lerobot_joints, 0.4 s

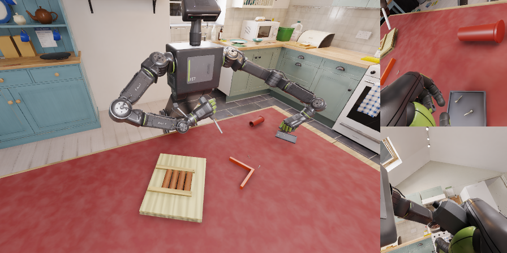R joints 55 51 -103 120 24 44 73, 214 13 222, -57 82 -9, 56 47 69, 0, tips 16 41 122, 17 68 124, 6 43 77, -10 38 74, -22 36 71. L joints 53 54 -54 55 100 -99 -119, 441 429 44, 2 4 -100, 42 91 4, 3, tips 17 -34 106, 19 -60 108, 6 -44 74, -10 -40 66, -21 -39 59. Torso joints 404. Base. Camera 946 -477 681, -72 37 -58, 43 90 3
{"right_j1.pos": 55.0, "right_j2.pos": 50.8, "right_j3.pos": -103.2, "right_j4.pos": 120.1, "right_j5.pos": 24.1, "right_j6.pos": 44.2, "right_j7.pos": 73.5, "right_grip.pos": 0, "right_thumb_x.pos": 15.6, "right_thumb_y.pos": 40.7, "right_thumb_z.pos": 121.7, "right_index_x.pos": 16.6, "right_index_y.pos": 68.0, "right_index_z.pos": 123.8, "right_middle_x.pos": 5.8, "right_middle_y.pos": 42.9, "right_middle_z.pos": 77.5, "right_ring_x.pos": -9.8, "right_ring_y.pos": 37.9, "right_ring_z.pos": 74.4, "right_little_x.pos": -22.0, "right_little_y.pos": 35.5, "right_little_z.pos": 70.9, "left_j1.pos": 52.9, "left_j2.pos": 54.3, "left_j3.pos": -53.7, "left_j4.pos": 55.2, "left_j5.pos": 100.3, "left_j6.pos": -99.1, "left_j7.pos": -119.0, "left_grip.pos": 3, "left_thumb_x.pos": 17.2, "left_thumb_y.pos": -34.2, "left_thumb_z.pos": 106.3, "left_index_x.pos": 18.6, "left_index_y.pos": -60.1, "left_index_z.pos": 108.4, "left_middle_x.pos": 6.4, "left_middle_y.pos": -43.5, "left_middle_z.pos": 74.0, "left_ring_x.pos": -9.6, "left_ring_y.pos": -40.1, "left_ring_z.pos": 65.5, "left_little_x.pos": -21.5, "left_little_y.pos": -38.9, "left_little_z.pos": 59.2, "t1.pos": 403.9, "forward.pos": 0.0, "left.pos": 0.0, "turn_left.pos": 0.0}

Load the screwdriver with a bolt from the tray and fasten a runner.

{"right_j1.pos": 55.2, "right_j2.pos": 50.9, "right_j3.pos": -103.3, "right_j4.pos": 120.4, "right_j5.pos": 24.0, "right_j6.pos": 43.9, "right_j7.pos": 73.5, "right_grip.pos": 0, "right_thumb_x.pos": 16.1, "right_thumb_y.pos": 44.3, "right_thumb_z.pos": 120.8, "right_index_x.pos": 16.5, "right_index_y.pos": 67.5, "right_index_z.pos": 123.7, "right_middle_x.pos": 5.9, "right_middle_y.pos": 42.1, "right_middle_z.pos": 73.0, "right_ring_x.pos": -9.9, "right_ring_y.pos": 40.8, "right_ring_z.pos": 65.4, "right_little_x.pos": -20.7, "right_little_y.pos": 39.1, "right_little_z.pos": 59.8, "left_j1.pos": 53.2, "left_j2.pos": 51.6, "left_j3.pos": -54.2, "left_j4.pos": 45.8, "left_j5.pos": 99.7, "left_j6.pos": -101.6, "left_j7.pos": -127.4, "left_grip.pos": 3, "left_thumb_x.pos": 17.4, "left_thumb_y.pos": -35.0, "left_thumb_z.pos": 106.4, "left_index_x.pos": 18.6, "left_index_y.pos": -60.1, "left_index_z.pos": 108.4, "left_middle_x.pos": 6.3, "left_middle_y.pos": -43.7, "left_middle_z.pos": 73.5, "left_ring_x.pos": -9.6, "left_ring_y.pos": -40.1, "left_ring_z.pos": 65.6, "left_little_x.pos": -21.4, "left_little_y.pos": -38.9, "left_little_z.pos": 59.1, "t1.pos": 404.0, "forward.pos": 0.0, "left.pos": 0.0, "turn_left.pos": 0.0}
